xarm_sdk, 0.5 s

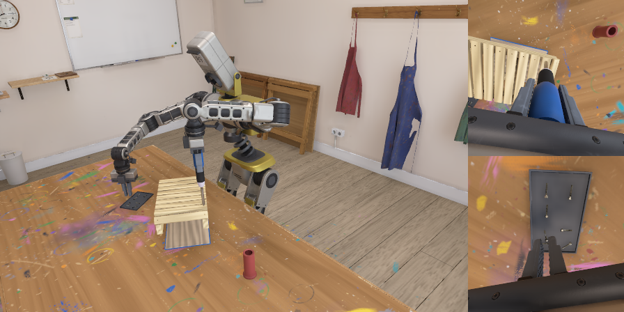R 543 -181 59, 0 0 -100, -73 69 0, 10. L 435 317 340, 0 1 -100, 53 85 1, 36. Base. Camera 992 1244 868, -55 -72 -42, -77 63 -6
right.set_servo_cartesian([543.4, -181.1, 59.0, -180.0, 0.0, -133.5])
right.set_gripper_position(76)
left.set_servo_cartesian([434.7, 316.7, 340.1, 179.6, -0.1, 148.2])
left.set_gripper_position(280)
base.move(0.0, 0.0, 0.0)

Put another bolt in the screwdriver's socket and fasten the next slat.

right.set_servo_cartesian([543.7, -181.0, 59.0, -180.0, 0.0, -133.5])
right.set_gripper_position(77)
left.set_servo_cartesian([435.4, 317.2, 335.8, 180.0, -0.2, 148.1])
left.set_gripper_position(203)
base.move(-0.1, 0.0, 0.0)
